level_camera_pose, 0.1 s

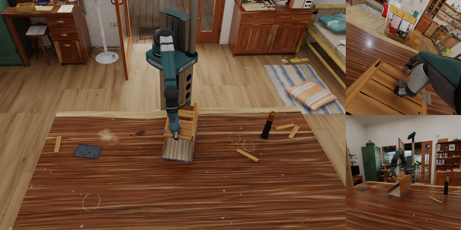R 40 1079 968, 24 97 -5, -21 1 -98, 16, tips 16 23 108, 18 64 108, 7 45 63. Base. Camera 1282, 1 69 73, 100 -1 0
R510770492524597495479501402016t500500500i500500500m500500500 B500500500

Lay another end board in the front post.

R510767492524597495479501402021t500499499i499506500m500499506
